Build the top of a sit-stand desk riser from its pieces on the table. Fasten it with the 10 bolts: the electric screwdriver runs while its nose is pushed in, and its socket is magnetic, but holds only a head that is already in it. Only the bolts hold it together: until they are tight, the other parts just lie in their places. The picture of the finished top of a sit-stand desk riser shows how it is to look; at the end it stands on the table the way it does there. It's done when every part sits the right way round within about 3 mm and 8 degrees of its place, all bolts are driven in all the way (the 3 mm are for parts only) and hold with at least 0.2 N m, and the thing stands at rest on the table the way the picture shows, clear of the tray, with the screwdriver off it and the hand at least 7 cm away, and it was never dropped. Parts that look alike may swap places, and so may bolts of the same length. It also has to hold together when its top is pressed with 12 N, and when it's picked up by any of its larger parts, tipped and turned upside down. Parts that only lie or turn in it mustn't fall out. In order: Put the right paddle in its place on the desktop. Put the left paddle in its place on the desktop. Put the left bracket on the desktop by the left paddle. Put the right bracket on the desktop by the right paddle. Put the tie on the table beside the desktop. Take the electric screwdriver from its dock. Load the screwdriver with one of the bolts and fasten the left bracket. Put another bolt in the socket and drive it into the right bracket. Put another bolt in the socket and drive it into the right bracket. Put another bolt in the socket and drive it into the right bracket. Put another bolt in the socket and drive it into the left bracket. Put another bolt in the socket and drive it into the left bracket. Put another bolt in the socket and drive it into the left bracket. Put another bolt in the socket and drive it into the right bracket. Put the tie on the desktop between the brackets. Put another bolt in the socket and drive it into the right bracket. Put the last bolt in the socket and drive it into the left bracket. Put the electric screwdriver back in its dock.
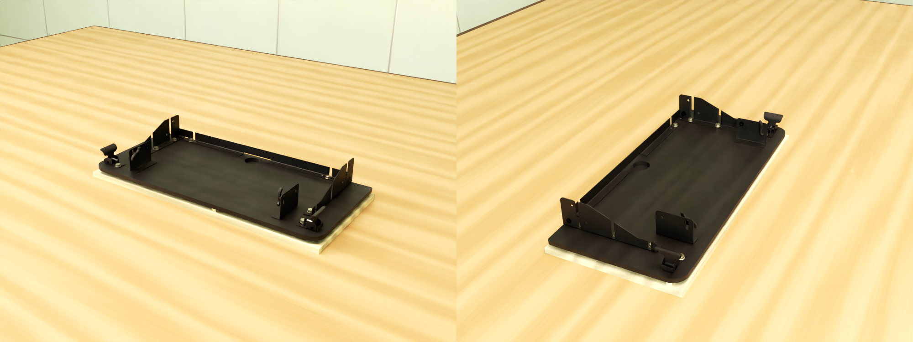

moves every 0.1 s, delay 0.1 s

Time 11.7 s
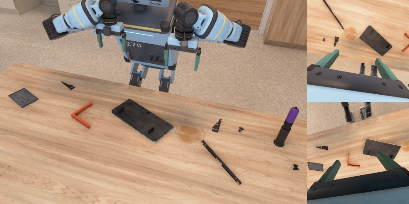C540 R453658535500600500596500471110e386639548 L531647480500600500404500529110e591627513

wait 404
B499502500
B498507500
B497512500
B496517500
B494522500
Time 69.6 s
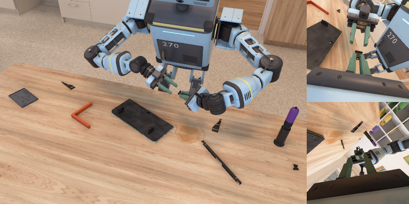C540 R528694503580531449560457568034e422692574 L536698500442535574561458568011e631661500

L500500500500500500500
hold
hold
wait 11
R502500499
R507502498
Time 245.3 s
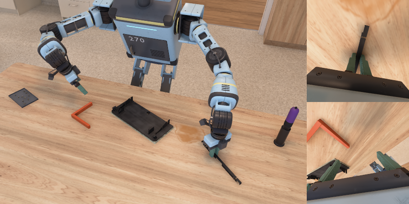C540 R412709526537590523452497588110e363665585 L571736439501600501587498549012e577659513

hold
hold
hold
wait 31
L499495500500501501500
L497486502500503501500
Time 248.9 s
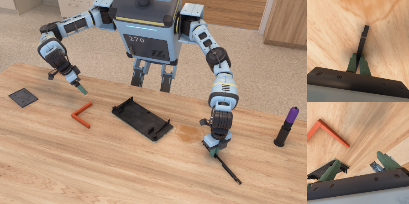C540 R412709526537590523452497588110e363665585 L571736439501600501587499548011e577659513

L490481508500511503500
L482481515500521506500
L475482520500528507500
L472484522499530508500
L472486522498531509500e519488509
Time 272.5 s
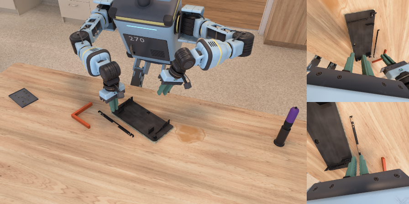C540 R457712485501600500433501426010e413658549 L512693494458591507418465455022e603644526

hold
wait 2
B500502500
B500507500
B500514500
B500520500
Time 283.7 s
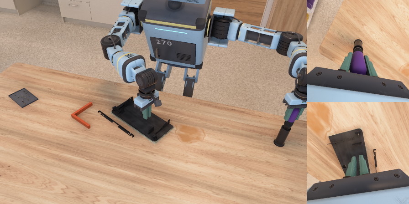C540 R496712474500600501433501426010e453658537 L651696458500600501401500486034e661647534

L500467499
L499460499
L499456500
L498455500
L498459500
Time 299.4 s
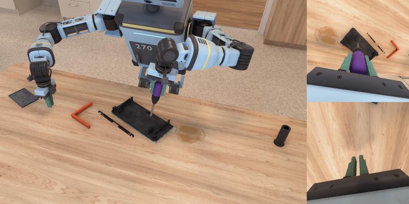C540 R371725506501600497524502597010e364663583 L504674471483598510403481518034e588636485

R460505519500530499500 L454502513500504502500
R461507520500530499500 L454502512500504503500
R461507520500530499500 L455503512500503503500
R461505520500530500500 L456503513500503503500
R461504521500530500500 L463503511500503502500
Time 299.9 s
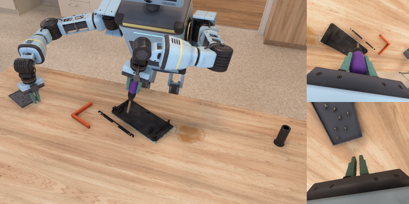C540 R349728517502600497574501568010e363661593 L478676478479597511406477525034e567636482

R462504521500529499500 L473502508500502502500e477498502
R470503517500523499500e498499507 L484501505
R479502512500517500500 L492500502500501501500e493499501
R489501507500510500500e499502503 L496500501
L496494500e498495501
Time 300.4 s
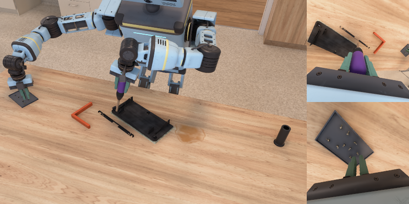C540 R332729525501600496596500530010e362660597 L467677481477597512407475528034e555637482

L499502502
L498495500
R500501500 L499501500
hold
hold
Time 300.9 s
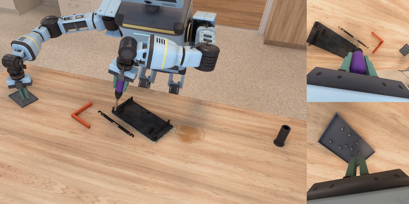C540 R332729526501600496596500529010e362660597 L466678481477597512407475528034e554636482

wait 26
R503504499500497500500
R506507497500493500500
R505508497500494500500
R502508499500497500500
R501507501
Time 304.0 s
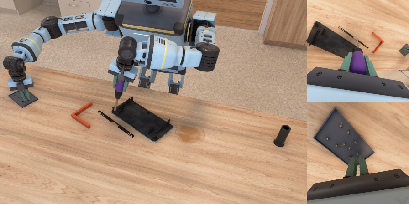C540 R334732525502600496594500535010e362661597 L466678481477597512407475528034e554636482

R500506501
R500504501
R500502501
R500501501
R500501501
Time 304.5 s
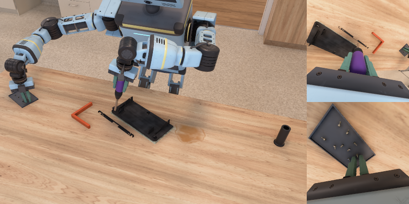C540 R334735525502600496593500536010e362662596 L466678481477597512407475528034e554636482

R500502501
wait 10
R500502500501500500503
hold
R500502500500500500496
hold
hold
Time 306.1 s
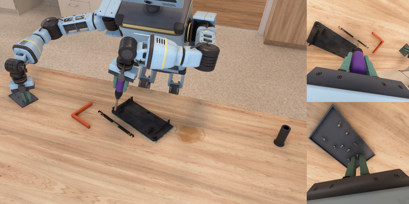C540 R334735525501600496593500536008e362662596 L466678481477597512407475528034e554636482

hold
R500502501500500500492
hold
hold
hold
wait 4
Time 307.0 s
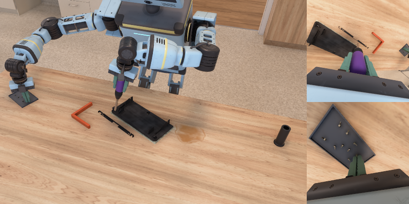C540 R334735525501600496593500536002e362662596 L466678481477597512407475528034e554636482

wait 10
R502498500500499499500
R504491499500496499500
R511487497498490498500
R523489494496480497500 L501499500
R531493491495473496500
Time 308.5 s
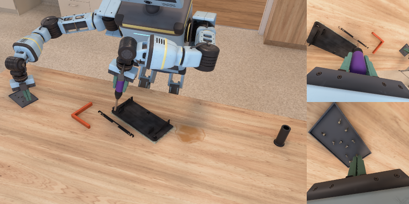C540 R338731524504600495588499547002e362661598 L466678481477597512407475528034e554636482

R533495489495471495500
R532495488494471495500
R533494488493470495500
R533494489492470496500
R533495490491471497500
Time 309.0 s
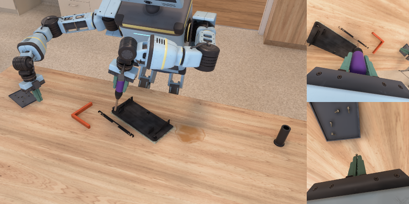C540 R356728518517598489549502587002e362661599 L466678481477597512407475528034e554636482

R533496491490471497500
R533496490490471497500
R533496489489472498500
R533496489488472498500
R533496489488472498500
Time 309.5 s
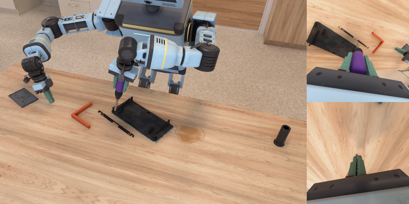C540 R374725513529594482497519598002e362662599 L466678481477597512407475528034e554636482

R534496490487472499500e500501495
R534496490486473499500
R533496490485473499500
R533497490485473500500
R533497490484474500500
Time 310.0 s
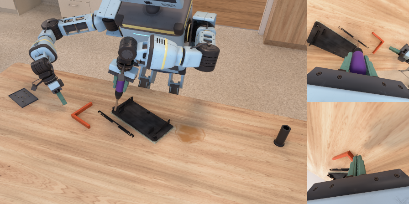C540 R393723507541588477450543575002e362664596 L466678481477597512407475528034e554636482

R533496490483475500500
R532496490483475501500
R532496490482475502500
R533496490481476501500
R533496490481476501500e502506490
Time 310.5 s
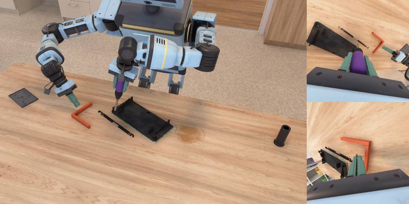C540 R411721502552581472423559526002e364668592 L466678481477597512407475528034e554636482

R533497490480477502500
R532497489479477503500
R532497490479478503500
R532497490479479503500
R533496490478479503500
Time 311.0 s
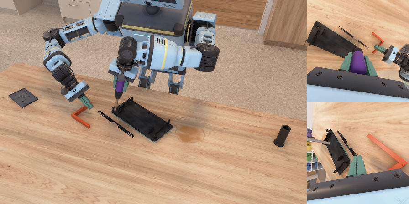C540 R429720496562571467422554468002e366673586 L466678481477597512407475528034e554637482

R533496490477480503500
R533497489477480504500
R533497490477481504500
R532497491476482504500
R527498493479485503500
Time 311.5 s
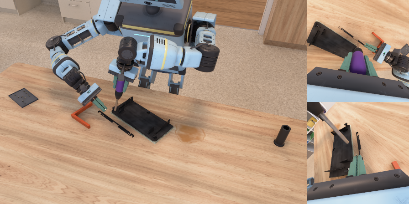C540 R447718490571561464440524423002e370681578 L466678481477597512407475528034e554637482

R520499494485489502500
R512500496490493502500e504503494
R507501499494496501500
R504500500496498501500
R503500499
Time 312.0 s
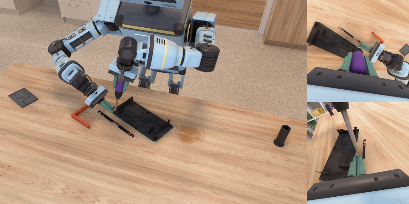C540 R455718488575555462453503412002e374685574 L466678481477597512407475528034e554637482

R502500499499499500500 L500499500
R501500499499499500500
hold
R501500500499500500500
hold
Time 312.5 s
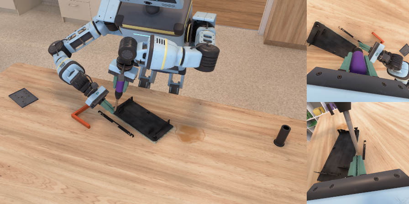C540 R456718488575554462454501411002e374686574 L466678481477597512407475528034e554637482

hold
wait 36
L500499501
L500499504
L500499506
L500500504
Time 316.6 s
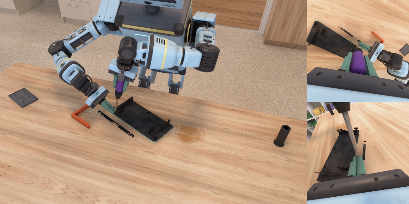C540 R456718488575554462454500411002e374686574 L466678482477597512407475528034e554637482

L499501502
L499502501
hold
L500500500
L500500499
L500501499
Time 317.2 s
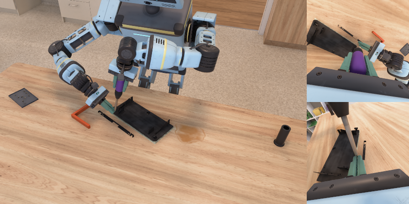C540 R456718488575554462454500411002e374686574 L466679483477597512407475528034e554637482

L500501500
L500501501
L500502501
L500503501
R500498500 L499503501
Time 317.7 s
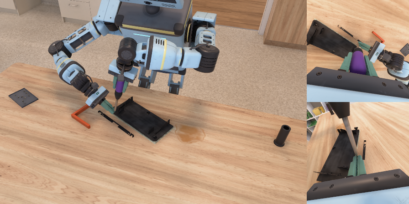C540 R456718488575554462454500411002e374686574 L466679483477597512407475528034e554638482

L499504501
L499505501
L499505501
L499505501
R501497500498500497500
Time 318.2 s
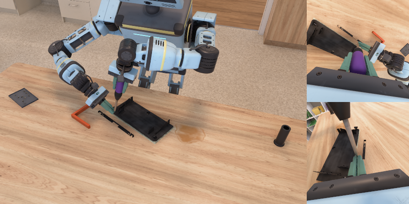C540 R456719488574555462454500411001e374686574 L465680483477597512407474528034e554638482

R501497500497500494500
R501498500496500492500 L499503500
R501498499495500491500
R501498499495500490500 L499503500
R502499500495500490500 L499503500
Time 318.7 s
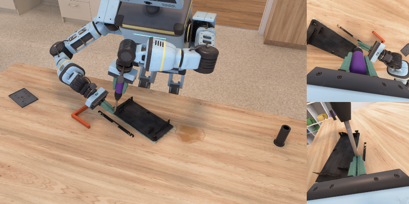C540 R456718488579545459454500411002e375689577 L465681483477597512407475528034e554638482

R502499500495500490500
R501498499495500491500 L499503501
R501498499496499493500
R501498500497499494500
R501498500 L500503500
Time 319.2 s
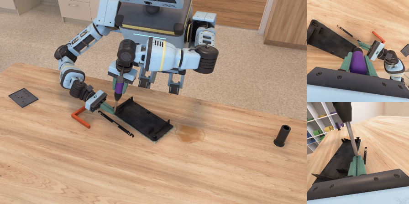C540 R456719487585529456454500411001e378697582 L465681483477597512407475528034e553638482

L500502500
L500500500
L500499501
L500499501
hold
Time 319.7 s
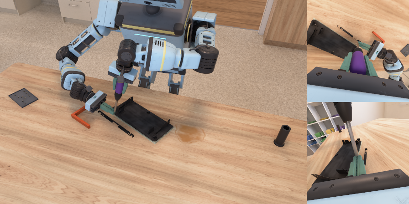C540 R457718487586526456455500411001e379698582 L465681483477597512407475528034e554638482

hold
hold
hold
hold
hold
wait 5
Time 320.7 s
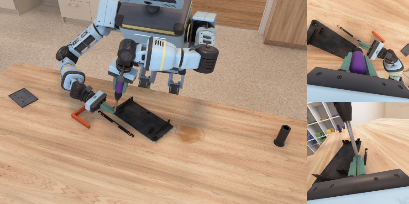C540 R457718487586526456455500411001e379698582 L465681483477597512407475528034e554638482

hold
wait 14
R501500500500501500514
R501500500500501500511 L500500500
L500498500
hold
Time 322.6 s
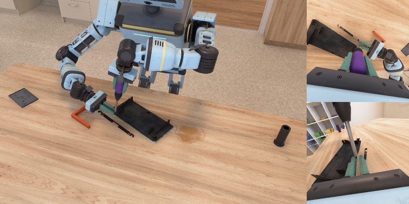C540 R457718487586526456454500411011e379698582 L465681483478597513407475528034e553638482

hold
hold
R499500501
R495498502
R491497504500499500500 L501497500
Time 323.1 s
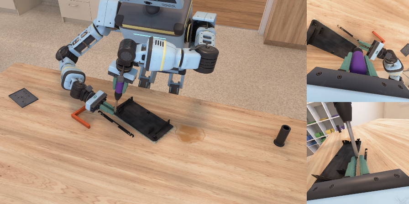C540 R457718487586526456454500411012e379698582 L465681483477597512407475528034e554638482

R489497506 L504492499
R491497506 L510488498500500499500
R495498503 L524493496499500497500e518491499
R500499501500500501500 L537502494497500495500
R506498501501498505500 L544506492497500494500
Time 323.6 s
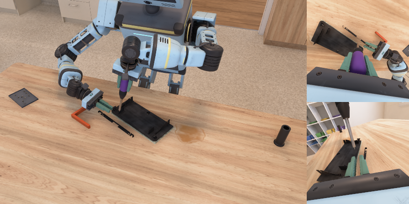C540 R452716490586526456455500411012e377697585 L473678482480597511407478528034e558636482

R512496503503496510497 L546507492497500493500
R518496504505494516506 L546506492496500493500
R524499506506492520500 L546506493496500493500
R527504507507490523500 L547506493497500493500e534498505
R528510507508489525492e509482455 L545508492497500494500
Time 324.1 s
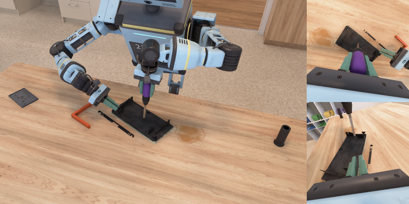C540 R462716492580551469465497406008e375688576 L498682478493600504405492529034e576636483

R526515507508489524500 L536512493497500495500e527502506
R525521509508489523500e521495454 L526518497499500496500
R520517504506491519500 L511511498e509501502
R515525506506493514500 L504515500
R508514501502496507500 L499504498499500500500
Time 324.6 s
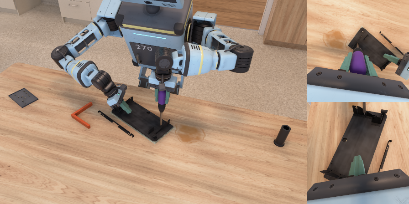C540 R475725496556583491485499401000e385682552 L513690475499600500404499529034e589639485

R503514502 L500505500
L500503500
R500502501
L500500500
L500500500
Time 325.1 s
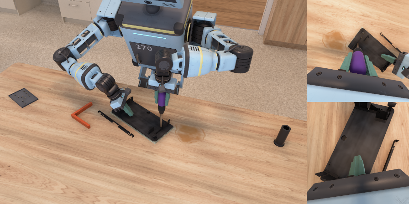C540 R476730496553585494487500401000e388683549 L513692475500600500404500529034e589639485

hold
L500500500
hold
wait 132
L501500499
L502501499
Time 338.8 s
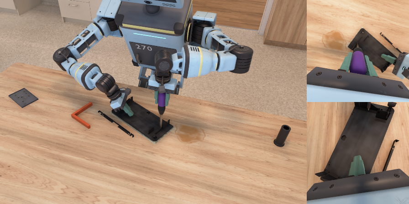C540 R476730496553585494487500401000e388683549 L513693475500600500404500530034e589639485

hold
L500500500
L500500500
hold
hold
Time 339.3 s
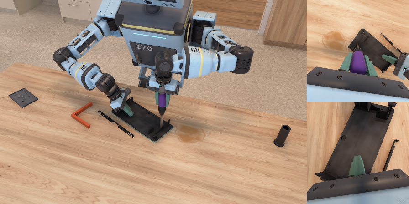C540 R476730496553585494487500401000e388683549 L513693475500600500404500529034e590640485

L500500500
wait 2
L500500500
hold
L500500500
L500500500
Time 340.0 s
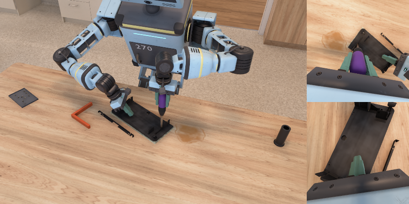C540 R476730496553585494487500401000e388683549 L513694475500600500404500529034e590640485

hold
L500500500
L501500500
L501500500
L500500501
